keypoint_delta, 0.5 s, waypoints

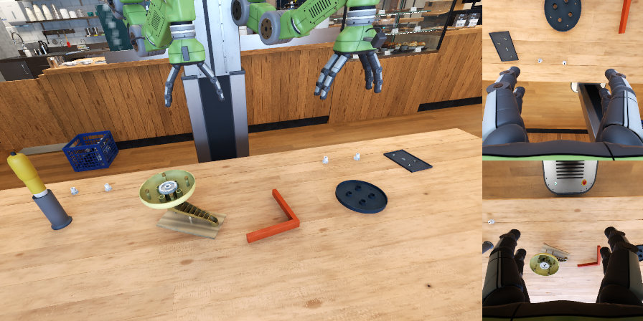R -145 181 639, 0 100 0, 99 0 15, 126, tips 18 -74 147, 18 74 147, -18 74 147, -18 -74 147. L 272 181 612, 0 100 0, -99 0 -14, 126, tips 18 74 147, 18 -74 147, -18 -74 147, -18 74 147. Base. Camera 437, -4 53 85, 100 7 0

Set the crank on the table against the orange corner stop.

R497500499501501501501500501 L497499499501501501501500501 B493541500
